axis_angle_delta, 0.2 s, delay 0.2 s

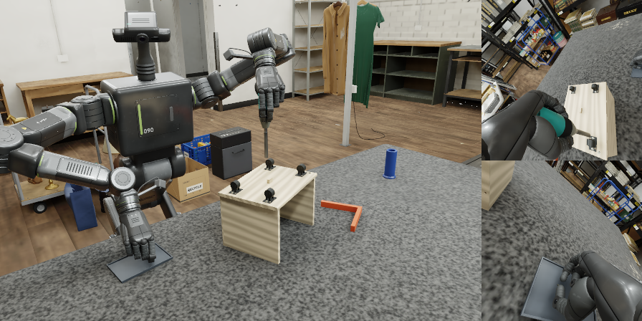R 470 -228 5, 0 0 -100, 100 -9 0, 1, tips 18 35 106, 19 59 109, 7 44 66, -10 42 59, -21 41 54. L 503 161 339, 0 3 -100, -87 50 1, 27, tips 15 -21 124, 24 -63 125, 6 -63 125, -11 -43 56, -22 -42 51. Base. Camera 1324 -484 600, -78 52 -35, 57 82 -4

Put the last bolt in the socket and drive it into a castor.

right position: -0.1 -1.1 1.7; gripper: 0.2; thumb: -0.1 0.0 0.0; index: 0.0 0.1 -0.1; middle: 0.0 0.0 0.7; ring: 0.0 -0.2 0.4; little: 0.0 -0.1 0.2
left position: -0.1 0.0 0.2; rotation: 0.51 -0.60 0.62 0.1; gripper: 1.3; thumb: -0.1 -2.5 -0.7; index: -0.2 1.2 -0.4; middle: 0.0 1.0 -0.4; ring: 0.0 0.0 0.0; little: 0.0 0.0 0.0
base: 0.0 0.0 0.0
